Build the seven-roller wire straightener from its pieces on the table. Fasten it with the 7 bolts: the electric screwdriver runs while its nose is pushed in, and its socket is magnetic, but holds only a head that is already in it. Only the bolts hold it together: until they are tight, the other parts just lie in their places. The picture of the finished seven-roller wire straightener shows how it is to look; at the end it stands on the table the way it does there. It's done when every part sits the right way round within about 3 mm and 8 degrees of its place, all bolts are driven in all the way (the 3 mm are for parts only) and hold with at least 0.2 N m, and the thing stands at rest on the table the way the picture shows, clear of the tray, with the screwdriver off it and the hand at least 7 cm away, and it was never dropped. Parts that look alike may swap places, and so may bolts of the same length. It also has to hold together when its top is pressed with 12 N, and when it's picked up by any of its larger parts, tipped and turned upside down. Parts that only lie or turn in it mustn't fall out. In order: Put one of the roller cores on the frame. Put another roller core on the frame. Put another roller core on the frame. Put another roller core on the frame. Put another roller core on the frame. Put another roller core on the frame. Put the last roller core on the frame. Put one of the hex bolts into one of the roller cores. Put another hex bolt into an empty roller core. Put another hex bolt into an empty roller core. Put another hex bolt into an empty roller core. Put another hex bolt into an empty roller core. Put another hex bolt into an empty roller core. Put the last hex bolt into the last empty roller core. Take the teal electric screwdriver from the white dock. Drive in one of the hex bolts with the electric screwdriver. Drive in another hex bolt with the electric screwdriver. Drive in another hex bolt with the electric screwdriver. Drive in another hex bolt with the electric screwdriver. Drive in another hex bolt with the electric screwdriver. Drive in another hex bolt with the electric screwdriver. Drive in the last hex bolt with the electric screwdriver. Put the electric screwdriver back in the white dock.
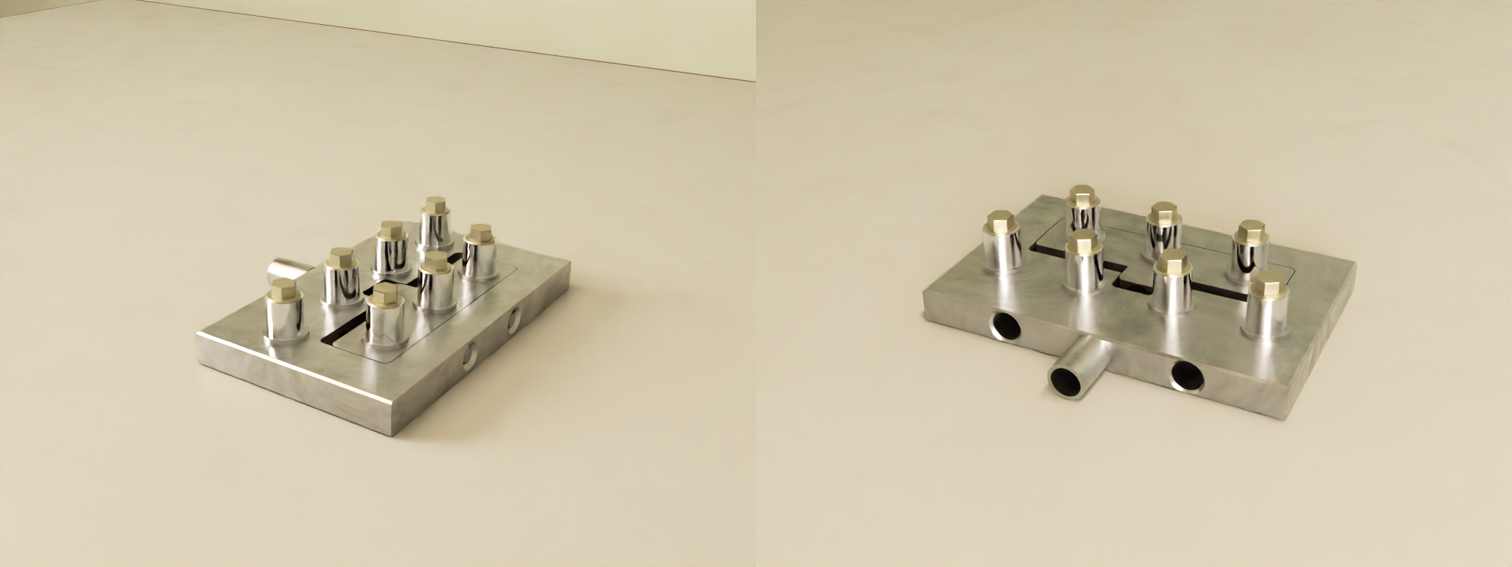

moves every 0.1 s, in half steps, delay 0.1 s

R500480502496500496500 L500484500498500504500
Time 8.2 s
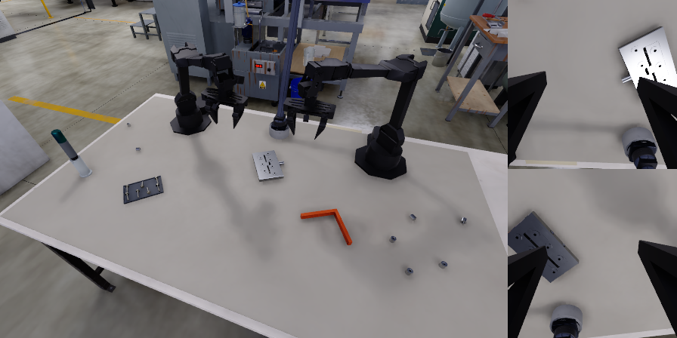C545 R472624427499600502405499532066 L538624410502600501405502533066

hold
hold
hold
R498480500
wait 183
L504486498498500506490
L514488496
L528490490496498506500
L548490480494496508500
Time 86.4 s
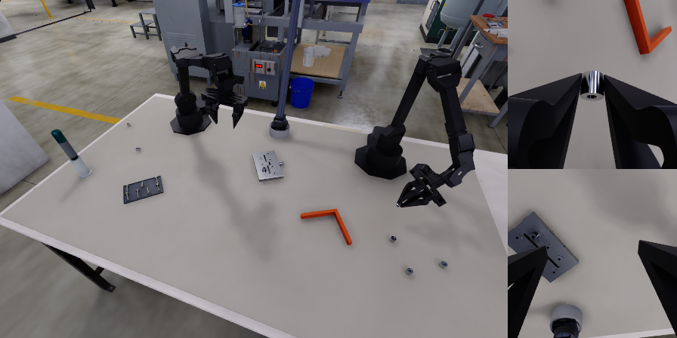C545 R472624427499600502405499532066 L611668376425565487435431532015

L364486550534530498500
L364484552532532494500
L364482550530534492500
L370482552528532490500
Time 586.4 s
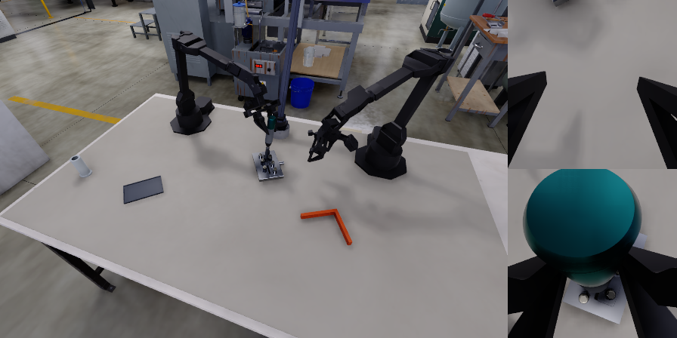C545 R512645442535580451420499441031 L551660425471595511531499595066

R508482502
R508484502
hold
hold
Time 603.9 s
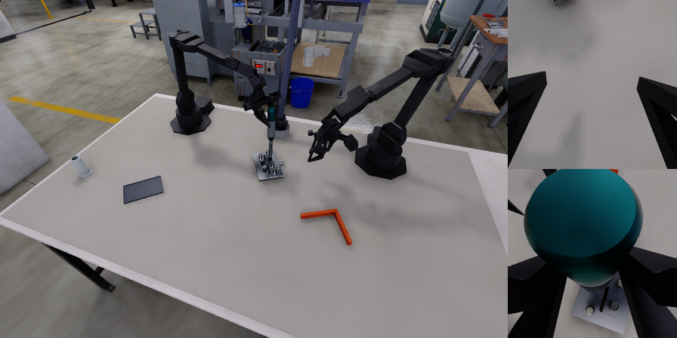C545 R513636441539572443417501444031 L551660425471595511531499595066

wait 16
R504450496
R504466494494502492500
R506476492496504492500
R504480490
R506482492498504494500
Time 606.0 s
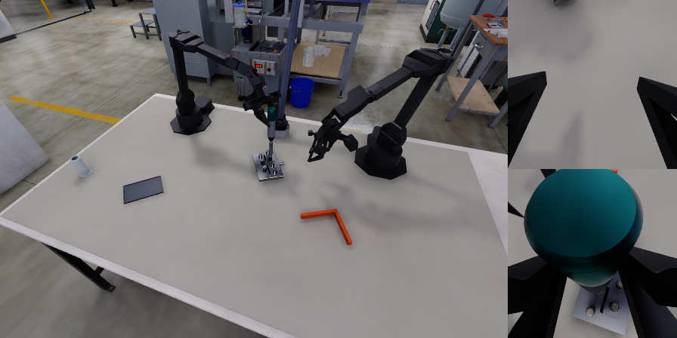C545 R513636441539572442416501445031 L551660425471595511531499595066

R506480492
R504480492
R506476492
R506478494496500496500
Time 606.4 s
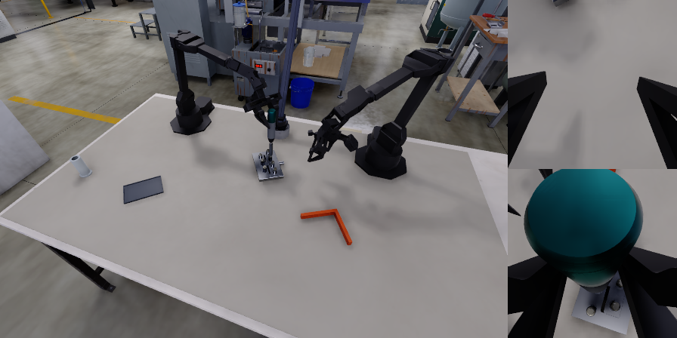C545 R513637441538573443416502446031 L551660425471595511531499595066

R504484494
R504486496496500498500
hold
hold
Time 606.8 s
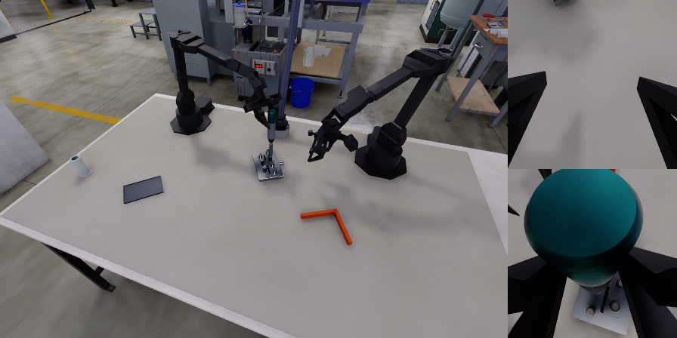C545 R513638441538573443416501446031 L551660425471595511531499595066

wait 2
R502486498498500496500
R502488498
R500496500500500498500
R498506502500502500500
R496508504502502500500
R496510508
R498512510502498502500
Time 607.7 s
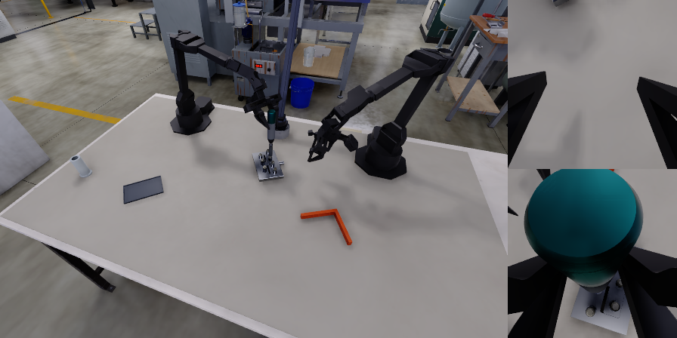C545 R513638441537573442415502447031 L551660425471595511531499595066

R498514512502498502500
R498516512
R500518512504500502500
R504520512
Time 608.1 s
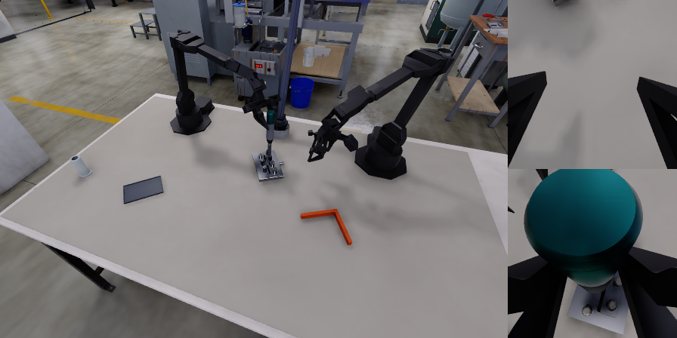C545 R512639441537573442415500447031 L551660425471595511531499595066

R504522510
hold
hold
R486518496502502506500
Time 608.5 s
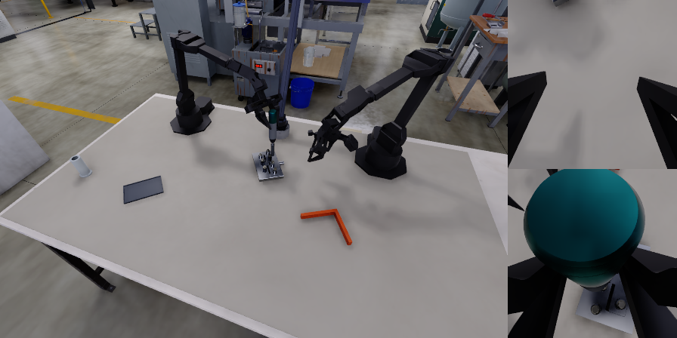C545 R514640443539572443416502446031 L551660425471595511531499595066

hold
R484518496
hold
hold
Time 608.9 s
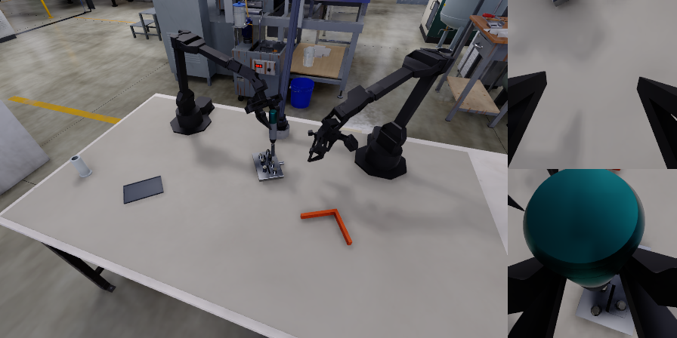C545 R514639442539572443416502445031 L551660425471595511531499595066

R484520498
hold
hold
R486522500
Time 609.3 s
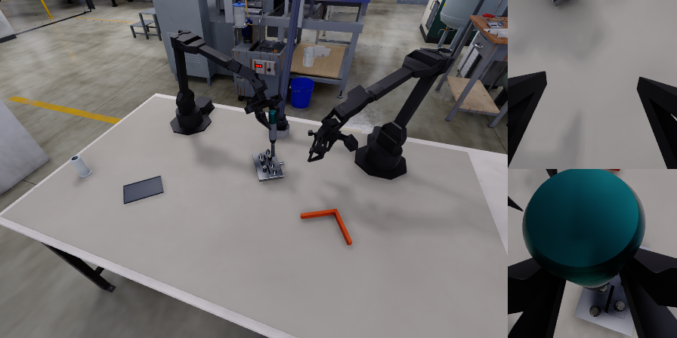C545 R514640442539572442416502445030 L551660425471595511531499595066

hold
R498520512
hold
R508512518
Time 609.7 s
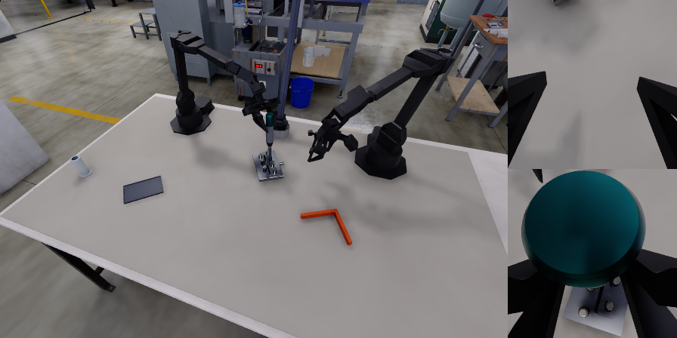C545 R511641440536573442415499447031 L551660425471595511531499595066

R510512518506498500500
hold
hold
R514498516
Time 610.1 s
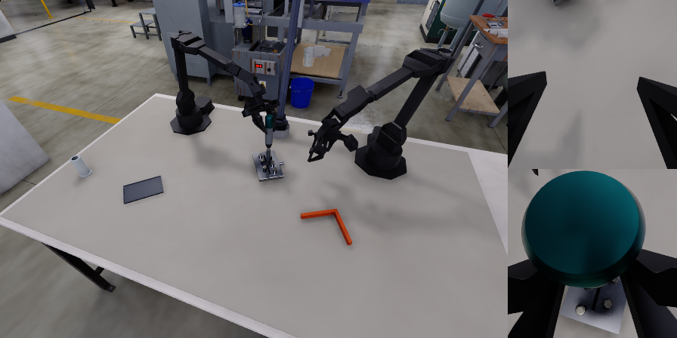C545 R510644440534575443415498447031 L551660425471595511531499595066

R516488516
R516488516
hold
R516488516
R516490516500498494500
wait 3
